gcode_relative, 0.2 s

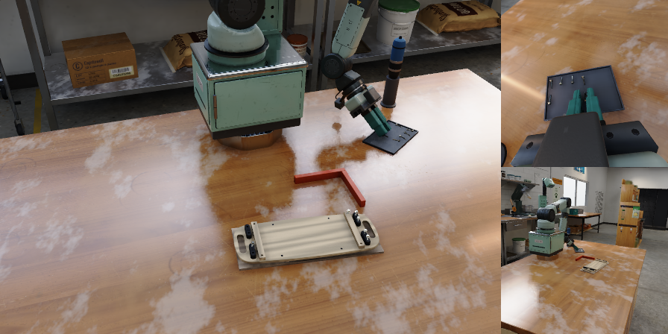R 134 354 781, 65 41 -65, 54 -84 0, 12. Camera 1178 -361 1541, -77 24 -59, 30 95 0

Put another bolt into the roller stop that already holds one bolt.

G91 G1 X0.3 Y-1.3 Z1.5
